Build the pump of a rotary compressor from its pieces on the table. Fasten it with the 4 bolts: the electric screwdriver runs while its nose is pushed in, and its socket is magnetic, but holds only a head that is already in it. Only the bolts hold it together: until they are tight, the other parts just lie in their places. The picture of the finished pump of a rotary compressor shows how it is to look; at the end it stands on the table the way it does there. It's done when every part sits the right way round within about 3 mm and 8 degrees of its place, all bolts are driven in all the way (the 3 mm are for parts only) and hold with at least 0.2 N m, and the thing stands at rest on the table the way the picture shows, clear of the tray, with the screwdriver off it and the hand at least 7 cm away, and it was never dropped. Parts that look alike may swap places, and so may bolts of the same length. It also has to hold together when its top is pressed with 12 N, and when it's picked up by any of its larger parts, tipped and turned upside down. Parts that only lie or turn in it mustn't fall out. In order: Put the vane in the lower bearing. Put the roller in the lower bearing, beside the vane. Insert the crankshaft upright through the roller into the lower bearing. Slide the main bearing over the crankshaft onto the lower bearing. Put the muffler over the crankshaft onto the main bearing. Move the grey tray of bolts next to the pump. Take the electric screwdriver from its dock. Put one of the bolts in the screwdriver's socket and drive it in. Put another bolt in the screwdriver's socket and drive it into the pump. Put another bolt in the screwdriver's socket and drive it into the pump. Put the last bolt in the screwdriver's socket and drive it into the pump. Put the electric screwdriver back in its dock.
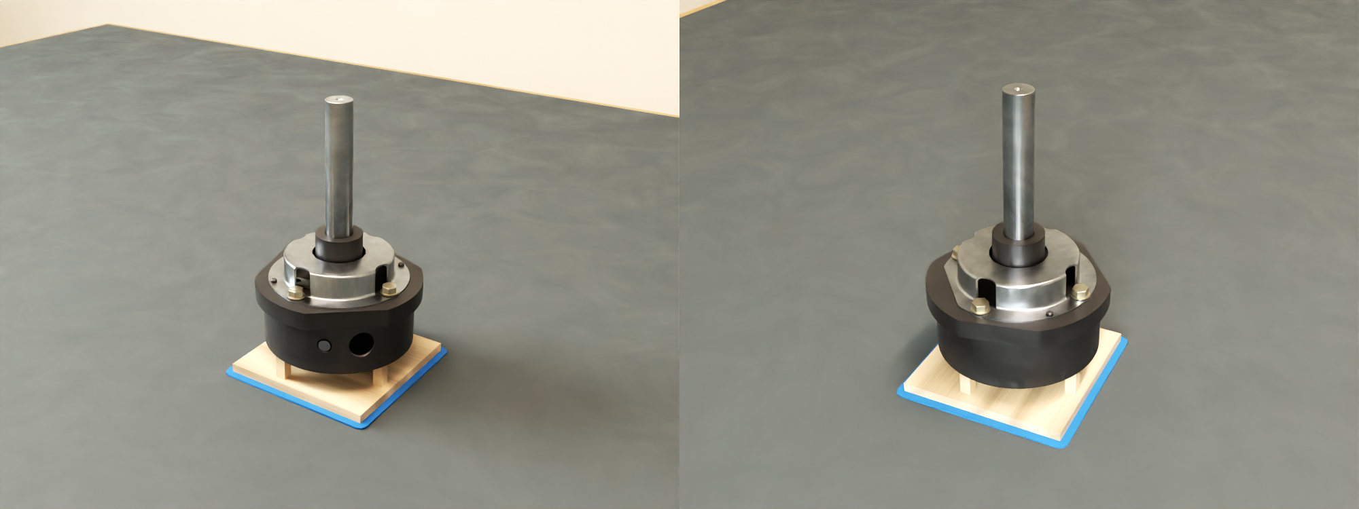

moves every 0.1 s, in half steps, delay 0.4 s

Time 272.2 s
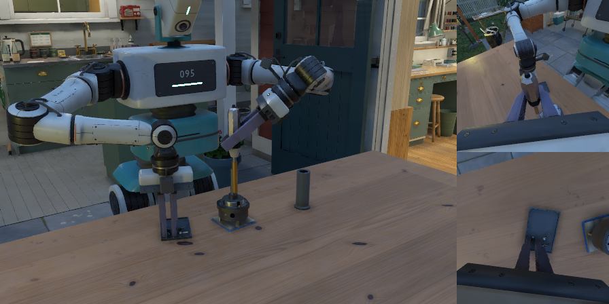C518 R462632497500600500599500517012e389554484 L498574501423564498496499600030e569545574

hold
R498500499500500500497
hold
R500500500500500500497
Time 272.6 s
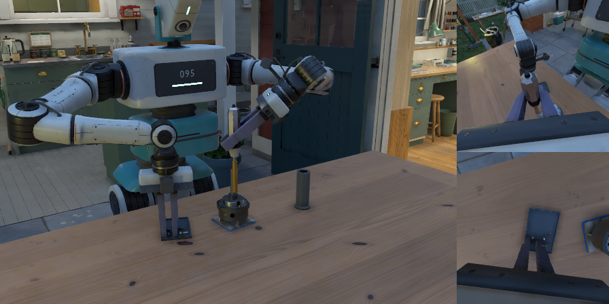C518 R462632497500600500599500517015e389554484 L498574501423564498496499600030e569545574

hold
hold
R500500500500500500504
hold
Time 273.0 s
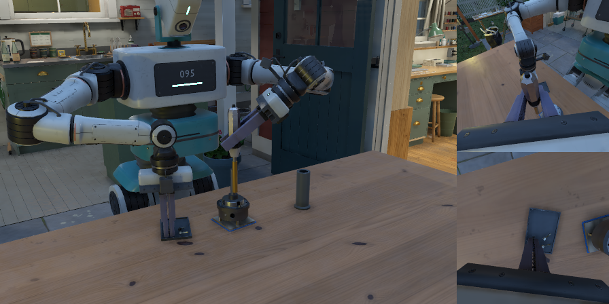C518 R462632497500600500599500517003e388554484 L498574501423564498496499600030e568545574

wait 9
R499496502
R501490503
R504482502505502498500
R508478501510504496500
R516474504521510492500
R520474509531514487500
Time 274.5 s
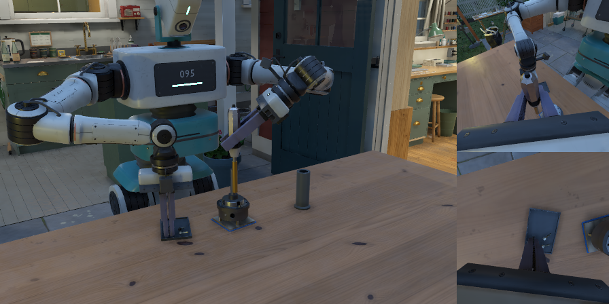C518 R462631497500600500599500517003e388554484 L498574501423564498496499600030e568545574

R528474512542518483500
R533474514549520482500
R535474515555522482500
R535474515559522484500
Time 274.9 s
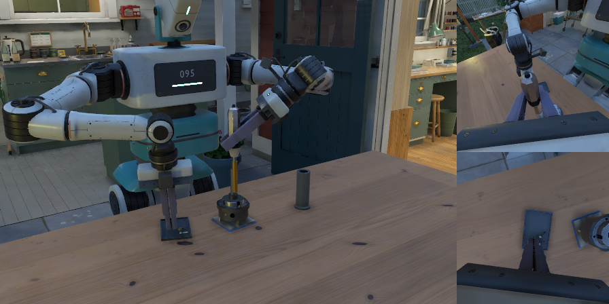C518 R464627498505599512599493511003e387553485 L498574501423564498496499600030e568545574

R535472515558520486500
R534470512559518488500 L500498500
R534468512560516491500 L493494501
R534468512562514492500 L483488504
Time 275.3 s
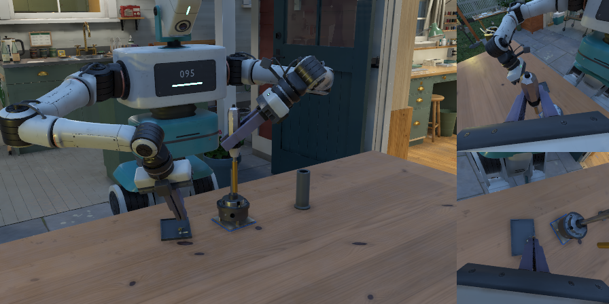C518 R471621501522586547598480490003e384556486 L498574501423564498496499600030e569545574

R533466510561512494500 L471480507
R530468506559510495500 L460474507
R526472505552508496500 L449470509
R523478503543504496500 L444470509
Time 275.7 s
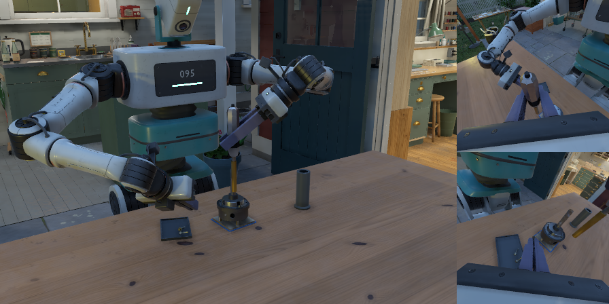C518 R480613504537549579593484466003e390566487 L496573501423564498496499600030e568545574

R516484503531502498500 L450476509
R508490501520500500500 L463484506
R504496502509500499500 L477494503
R502498501 L487500501
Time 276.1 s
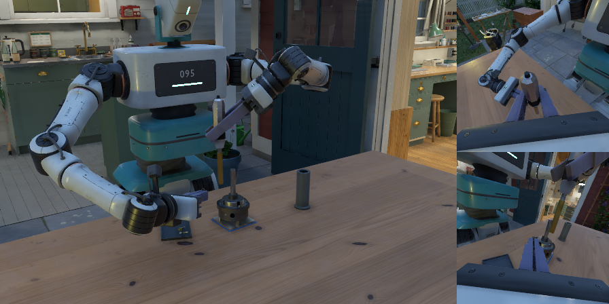C518 R486607505543514589590496457003e400575489 L485567503424564498496499600030e566542571

L496504500
L500504500
L502502501
hold
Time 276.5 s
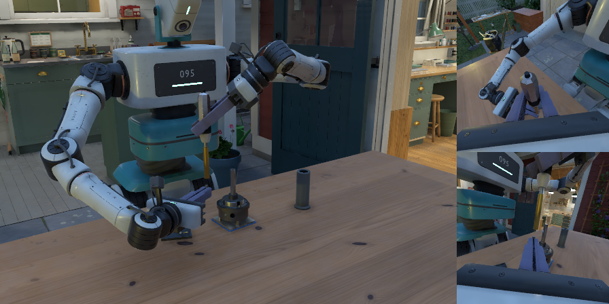C518 R487606505543505590590500457003e403578490 L479566504423564498496499600030e565540570

hold
hold
hold
hold
hold
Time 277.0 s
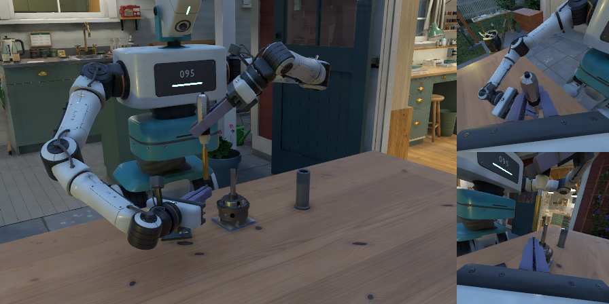C518 R487606505543506590590500457003e403578490 L479566504423564498496499600030e565541570

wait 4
L500500500
L502506501
L502508501
L503508499
L502506501
L502506501
L500506500
L499506502
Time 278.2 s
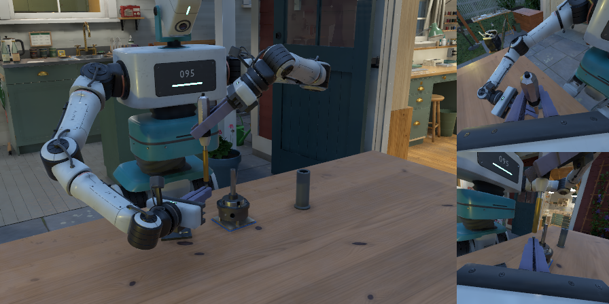C518 R487606505543506590590500457003e403578490 L479568504423564498496499600030e565542570

L499508502
L500508500
L500508500
L499510502
